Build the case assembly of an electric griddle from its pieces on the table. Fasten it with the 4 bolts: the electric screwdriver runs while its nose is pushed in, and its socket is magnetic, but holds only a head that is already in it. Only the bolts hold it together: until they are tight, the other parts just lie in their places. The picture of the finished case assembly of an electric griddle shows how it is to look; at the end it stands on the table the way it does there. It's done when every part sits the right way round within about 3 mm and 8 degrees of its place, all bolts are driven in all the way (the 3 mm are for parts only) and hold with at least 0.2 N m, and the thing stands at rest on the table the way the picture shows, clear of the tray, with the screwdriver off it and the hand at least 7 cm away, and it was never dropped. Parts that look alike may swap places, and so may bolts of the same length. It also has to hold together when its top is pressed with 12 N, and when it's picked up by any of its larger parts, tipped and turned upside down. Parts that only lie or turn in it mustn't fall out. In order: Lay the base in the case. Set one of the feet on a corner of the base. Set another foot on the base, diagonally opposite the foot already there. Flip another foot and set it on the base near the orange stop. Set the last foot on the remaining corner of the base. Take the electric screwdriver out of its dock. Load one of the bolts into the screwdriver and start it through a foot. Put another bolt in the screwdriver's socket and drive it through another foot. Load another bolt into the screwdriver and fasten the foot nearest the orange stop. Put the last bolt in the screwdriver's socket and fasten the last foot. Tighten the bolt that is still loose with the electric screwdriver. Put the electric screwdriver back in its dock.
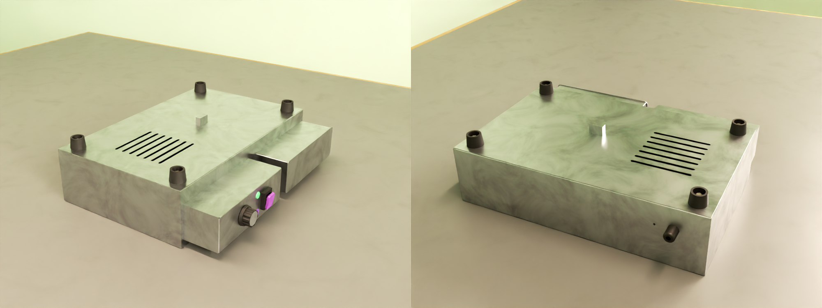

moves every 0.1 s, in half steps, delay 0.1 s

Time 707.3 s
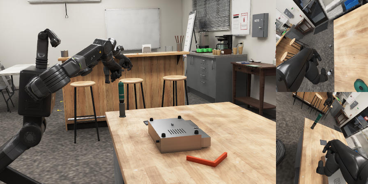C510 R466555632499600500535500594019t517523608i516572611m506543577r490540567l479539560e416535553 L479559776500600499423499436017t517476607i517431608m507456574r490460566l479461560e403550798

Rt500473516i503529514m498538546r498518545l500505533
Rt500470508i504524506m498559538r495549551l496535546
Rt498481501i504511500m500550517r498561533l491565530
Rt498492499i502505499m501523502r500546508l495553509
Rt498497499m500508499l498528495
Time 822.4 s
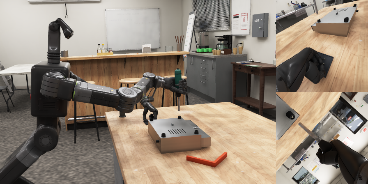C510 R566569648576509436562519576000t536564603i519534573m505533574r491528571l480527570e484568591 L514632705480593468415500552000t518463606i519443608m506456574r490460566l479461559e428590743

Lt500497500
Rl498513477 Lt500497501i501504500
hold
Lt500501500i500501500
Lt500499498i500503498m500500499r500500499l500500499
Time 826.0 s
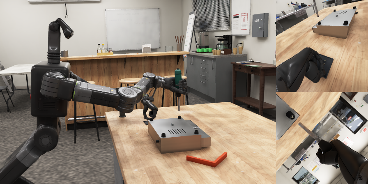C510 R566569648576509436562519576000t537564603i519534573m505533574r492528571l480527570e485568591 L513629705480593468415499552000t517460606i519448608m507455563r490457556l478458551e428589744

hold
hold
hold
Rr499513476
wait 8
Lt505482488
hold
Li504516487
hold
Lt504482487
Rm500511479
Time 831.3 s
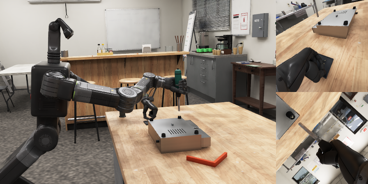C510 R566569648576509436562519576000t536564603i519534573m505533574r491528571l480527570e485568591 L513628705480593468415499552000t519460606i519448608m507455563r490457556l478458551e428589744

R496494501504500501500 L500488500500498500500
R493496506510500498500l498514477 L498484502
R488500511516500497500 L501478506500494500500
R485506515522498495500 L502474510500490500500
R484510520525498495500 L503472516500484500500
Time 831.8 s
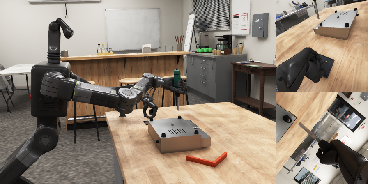C510 R564570651577514438561508578000t537564603i519534573m505533574r491528571l480527570e484570592 L514624707481592467412499547000t519460606i519448608m507455563r490457556l478458551e428588745

R481520525531496493500t497511493 L505474523500480500500t502482487
R478526529535496492500l497513477 L507476531500478500500
R478530529537496492500 L510480537500474500500
R478530531538496494500 L510482537500470500500
R478532529538494494500m500511479 L508482537502470500500
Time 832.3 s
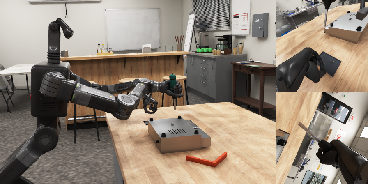C510 R560579659581527447558480579000t537564603i519534573m505533574r491528571l480527570e480579593 L517619715489592463404499527000t519460606i519448608m507455563r490457556l478458551e424585749

R476534532540492496500r499513476 L508480539502470500500
R476536532538492496500 L511482541500470500500
R476534532538490498500 L510482539500468500500
R476534530538490498500e484530501 L508482539502468500500
R475532528539488500500 L508482535502470500500
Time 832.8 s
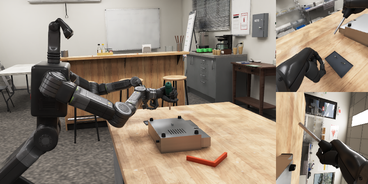C510 R555588667585538463552455573000t537564603i519534573m506533574r492528571l480527570e475588594 L520616724498593462400499502000t519460606i519448608m507455563r490457556l478458551e421583752

R475532528537488500500 L509484531500474500500
R475532528535488503500 L507484525500478498500
R475534528535488503500 L507486523500480498500
R475532528536486505500 L503490516502486500500
R475534528536486507500 L502492510502490500500
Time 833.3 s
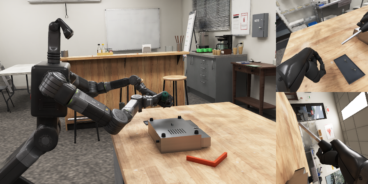C510 R549599675587547486545434561000t537564603i519534573m506533573r492528571l480527570e470596594 L523613731506592462401499484000t519460606i519448608m507455563r490457556l478458551e419582754

R478532529536486507500l498514477 L501494504500494500500
R480532529534486507500e483516506
R480528531528486506500
R483524534524488505500e499496515
R486520538517492504500e507486523
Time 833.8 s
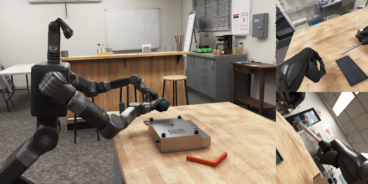C510 R545608685585552510542422546000t537564603i519534573m506533573r492528571l480527570e466600595 L523612732506592462402499481000t519460606i519448608m507455563r490457556l478458551e419582754

R488512539511494504500e512476528
R487508535507496505500r498513476l497513477e509478531
R492504528e506478529
R494502522i502510478
R497498513e507484521
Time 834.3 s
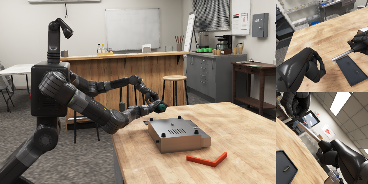C510 R543611694584552516542420542000t537564603i520534573m506533573r491528571l480527570e467596601 L523613732506592462402499481000t519460606i519448608m507455563r490457556l478458551e419582754

R495498507m499511480
hold
R498496498498500502500
R498494498
hold
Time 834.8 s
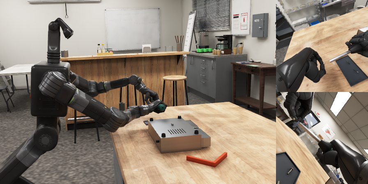C510 R542611695584553515543420542000t537564603i520534573m505533574r491528571l480527570e468594603 L523613732506592462402499481000t519460606i519448608m507455563r490457556l478458551e419582754

hold
hold
hold
hold
Rm500511480
hold
hold
hold
hold
hold
Ri501510478l498514477
hold
hold
hold
hold
hold
Rl497513477
hold
hold
hold
hold
hold
Ri502510478
Lt501482487i504517487
hold
hold
hold
hold
Rl498514477
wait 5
Rl497513477
hold
hold
hold
hold
Rm499511480
Ri501510478
hold
hold
hold
hold
Rt497511492
Rl498514477
hold
hold
Rt497510494
Rm500511480
Ri502510478
hold
Rr499513476l497513477
hold
Rt498510494
hold
hold
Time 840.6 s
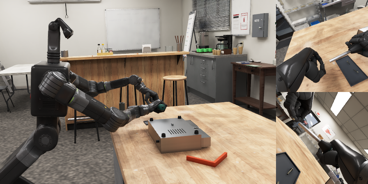C510 R542611695584553515543420543000t537564603i520534573m506533573r491528571l480527570e468594603 L523613732506592462402499481000t519460606i519448608m507455563r490457556l478458551e419582754

hold
Rt497510494
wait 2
Rr498513476l498514477
hold
R498496500e505494505
R498496502i501510478
R499496506e507486513
R498496509
R498496509l497513477e506482517
R497498507
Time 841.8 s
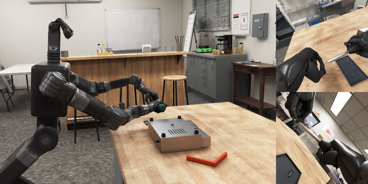C510 R543612696584553515543420542000t537564603i519534573m506533573r491528571l480527570e469592605 L523612732506592462402499481000t519460606i519448608m507455563r490457556l478458551e419582754

Re508486509
hold
hold
hold
hold
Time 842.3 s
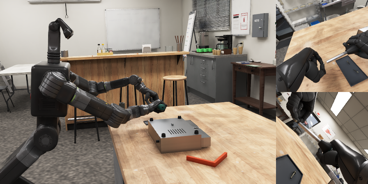C510 R543612697584553515543420543000t537564603i519534573m505533573r491528571l480527570e470590605 L523613732506592462402499481000t519460606i519448608m507455563r490457556l478458551e419582754

Rt497510494
hold
hold
hold
hold
hold
Rm499511480
hold
Rl498514477
Ri502510478
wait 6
Rl497513477
Rm500511480
hold
R498496500
R497498503
R495498505
R495498507
R495498507
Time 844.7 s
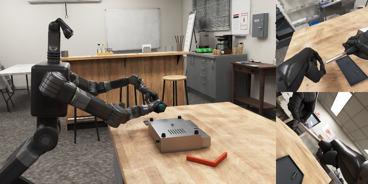C510 R542612699584553515543420542000t537564603i520534573m506533573r491528571l480527570e469590607 L523613732506592462402499481000t519460606i519448608m507455563r490457556l478458551e419582754

Lt500483488
R496496501
R494496501 Lt500483487
hold
R498496498l498514477
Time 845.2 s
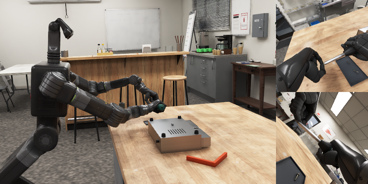C510 R542613700584553515543420542000t537564603i520534573m506533573r491528570l480527570e469590608 L523613732506592462402499481000t518460606i519448608m507455563r490457556l478458551e419582754

R500496498
R502496498
R500494498i501510478
hold
R497492497
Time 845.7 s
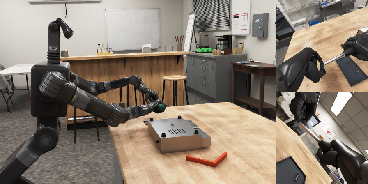C510 R542613700584553515543420543000t537564603i519534573m506533573r491528570l480527570e469590608 L523613732506592462402499481000t518460606i519448608m507455563r490457556l478458551e419582754

hold
hold
R496496499l497513477
hold
R498498498
R498496500
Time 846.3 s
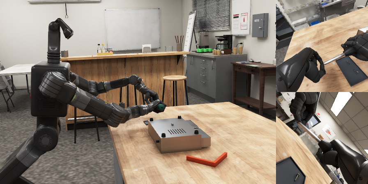C510 R542613700584553515543420542000t537564603i519534573m506533573r491528570l480527570e469590608 L523613732506592462402499481000t518460606i519448608m507455563r490457556l478458551e419582754

R498496502
R497496505
R495496507 L497496497
R496498509
R495498513
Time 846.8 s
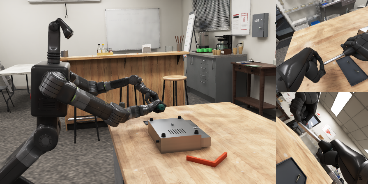C510 R542613701583553516543420542000t537564603i519534573m506533573r491528570l480527570e468590609 L523613733506592463402499481000t517460606i519447608m507455563r490457556l478458551e419582754

R494496511498502500500 Li504517486
hold
Rt497510494i502510478 Lt502483488
hold
R497494497
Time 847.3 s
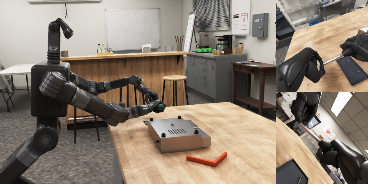C510 R542613702583553516542420543000t537564603i519534573m506533573r491528570l480527570e468590611 L523613733506593463402499481000t517459606i519447608m507455563r490457556l478458551e419582754

R499494488
R499492486
R499494488
R498494492l498514478
hold
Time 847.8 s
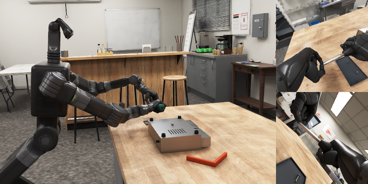C510 R542613700584553515542420543000t537564603i519534573m506533573r491528570l480527570e468590609 L523613732506592462402499481000t517459606i519448608m507455563r490457556l478458551e419582754

hold
R501496494m499511480 Lt503483488
hold
hold
Ri502510479
hold
hold
hold
hold
hold
Rl497513478
hold
hold
Rm500511480
hold
hold
hold
Li504517487
hold
hold
Lt504483488
Ri501510479
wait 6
Rl498514477
hold
hold
hold
hold
Rr499513476
hold
hold
Rl497513478
Ri502510479
hold
hold
hold
hold
hold
Rm499511480
hold
Rr498513476 Lt502490494i502510493
Lt500499500i500501500
Lt500501500i500499500
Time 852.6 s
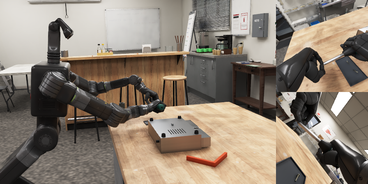C510 R542613700584553515543420543000t537564603i520534573m505533573r491528570l480527570e468590609 L523613731506592462402499481000t517460606i520448608m507455563r490457556l478458551e419582754

Lt500502500i500498500
Lt500503500i500498500
R498494498 Lt500503500i499498500
Lt500505500i499494500m500501504r500501502l500501501
Li499494499m500502507r500502506l501502505
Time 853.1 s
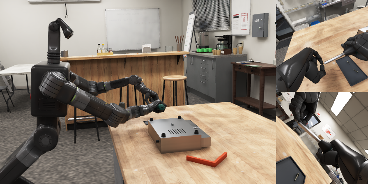C510 R542613700584553515543420543000t537564603i520534573m505533573r491528570l480527570e469590608 L523613732506592462402499481000t517463606i519444609m507455563r490457556l478458551e419582754

Lm500502507r500501504l500501504
Lm500500506r501503504l500501502
Lm500499504r500502504l501502503
Rl498514477 Lm500500502r500501504
Lm499500502r500499503
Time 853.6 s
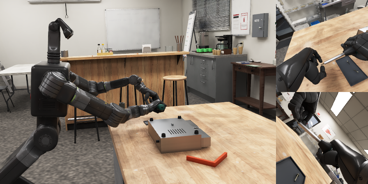C510 R542613700584553515543420543000t537564603i520534573m505533573r491528570l480527570e469590608 L523613732506592462402499481004t517467606i518439608m507457573r490461564l479462557e419582754

Ll500500501
Rm500511480 Lm500499501
R499494494 L498496498l500499501
R499492486e510494492 L498496500i500501500
R501490475e520486479 L497494505502498502500l500499501
R502486463495502503500l497514478 L495494505502494502500l500500501
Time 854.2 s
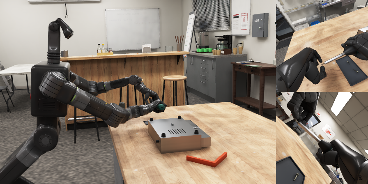C510 R542612698584553515543420543000t537564603i520534573m506533573r491528570l480527570e470589606 L523612732506593463402499481004t517467606i518439608m506456574r490460566l479461559e419582754

R501480447491504504500e526488451 L494494501502488502500
R500472433485506505500 L495494495503480503500
R499466420480508504500 L497494486503474505500
R498462413477508505500t498510494 L498494480504470507500
R495458409473508508500 L497496474506466509500
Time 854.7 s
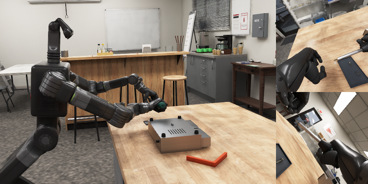C510 R542606680583556503547428551000t537564603i520534573m506533573r491528570l480527570e477587589 L523612731509594466407495463004t517467606i518439608m506456574r490460566l479461560e419582754

R495456409471508506500 L498496470506464509500e522500489
R496460407471508506500 L497498468506462509500
R496462405470506504500i501510479 L498498470506462509500
R496460407470504504500e513464428 L497498468506464509500
R494460407470502502500 L497496468506464507500
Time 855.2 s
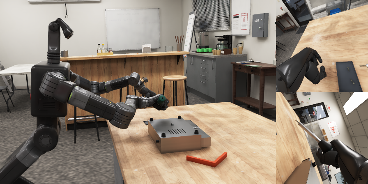C510 R542598659581557486552442563000t537564603i519534573m506533573r491528570l480527570e481580570 L523612725511596473422491438004t517467606i518439608m506456574r490460566l479461560e426583749

R494460405469502500500r498514477e506456423 L497498468506464509500
R492460404469500500500 L498498470506464509500
R492458404469500498500t497510493e495450419 L500498469508464509500
R492458404469498498500 L500498469508464509500
R492456404469496496500 L500496469506464509500
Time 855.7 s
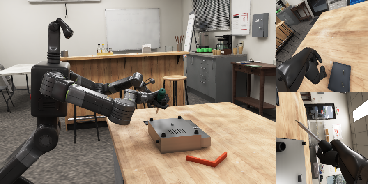C510 R540587632582549471550462577000t537564602i519534573m506533573r491528570l480527570e480569550 L523612717511598483449490414004t517467606i518439608m506456574r490460566l479461560e436584740

R492460404467494497500e476450417 L498498470506464509500
R494460403466494495500 L497496468506462509500
R494462407466492495500 L498498470506464509500
R493466411466492493500t497510495e457456423 L498498470506464507500e543478460
R492466414466492493500 L497498468506464507500e547442480
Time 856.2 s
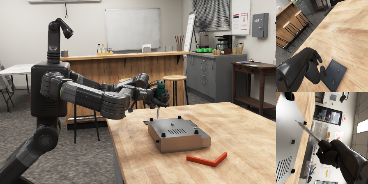C510 R539578611586536464544482588000t537564602i519534573m506533573r491528570l480527570e472558529 L523613711508599489477492403004t517467606i518439608m506456574r490460566l479461560e447583728

R493466418466490493500 L498498470506464509500e551412491
R493466420466490493500r499514477 L498498474506464509500e550408483
R494468424466490493500 L499498476504464509500e545420470
R495474429470490492500i502510479 L499496478504466507500e539434461
R496484442474492495500 L500496480503472505500e530452461
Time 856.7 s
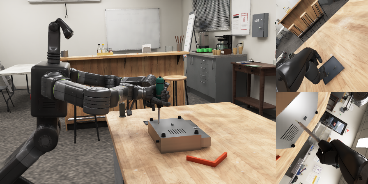C510 R538570590591518464536507593000t537564603i519534573m506533573r492528570l480527570e457550513 L524613704503600496509496400004t517467606i518439608m506456574r490460566l479461560e459563723

R496494452479494496500 L499496484503478503500e521468465
R495500468485496499500 L498496490501486504500
R494506483492496500500t497511493 L497498497500492502500e507488484
R497506495
R498504498
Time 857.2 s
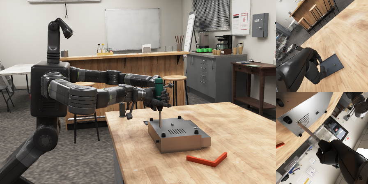C510 R538570581594509466531519593000t537564603i519534573m506532573r492528570l480527570e450549508 L524613701500600499524499403004t517467606i518439608m506456574r490460566l479461560e462558718

Rr498514477
hold
Rt497511492
hold
hold
hold
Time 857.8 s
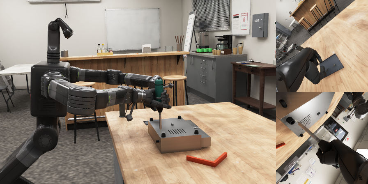C510 R538571581594509466531519593000t537564602i519534573m506532573r491528570l480527570e450549508 L524613701500600499524499403004t517467606i518439608m506456574r490460566l479461560e462558718

hold
hold
hold
hold
Rt497510494
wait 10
Rm499512481
hold
hold
Rt497510494
hold
hold
hold
Rr498514478
hold
hold
hold
hold
hold
hold
hold
hold
hold
Rm500511480
hold
hold
hold
hold
hold
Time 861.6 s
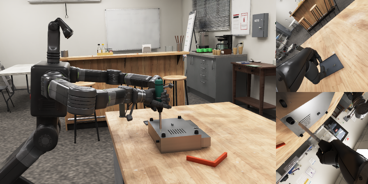C510 R538571581594509466531519593000t537564603i519534573m506532573r491528570l480527570e450549508 L524613701500600499524499403004t517467606i518439608m506456574r490460566l479461560e462558718

hold
hold
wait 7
R502496498
R507496494
R510498492
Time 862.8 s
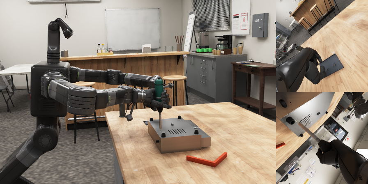C510 R539571580594509466532519593000t537564603i519534573m506532573r491528570l480527570e450549508 L524613701500600499524499403004t517467606i518439608m506456574r490460566l479461560e462558718

R509502494
R505506497
R500506502
hold
R497498503
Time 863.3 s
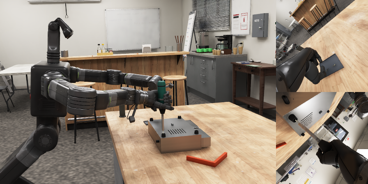C510 R541572579594509466531519593000t537564603i519534573m506532573r491528570l480527570e450549508 L524613701500600499524499403004t517467606i518439608m506456574r490460566l479461560e462558718

hold
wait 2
Rm500512481
hold
R496498501
hold
